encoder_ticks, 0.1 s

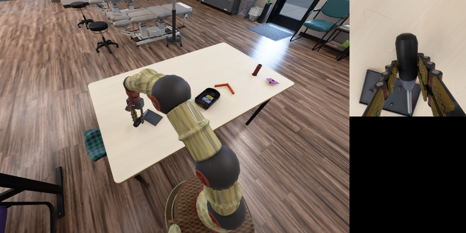R joints -30 29 23 72 10 63 46, 574 361 68, -17 6 -98, 35 94 0, 36. Torso joints 71. Base. Camera 51 186 793, 58 -8 -81, -13 -99 0
1707,2381,2304,2870,2157,2761,2571,36,71,0,0,2048

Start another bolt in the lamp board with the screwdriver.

1697,2372,2312,2882,2141,2738,2587,0,71,0,0,2048
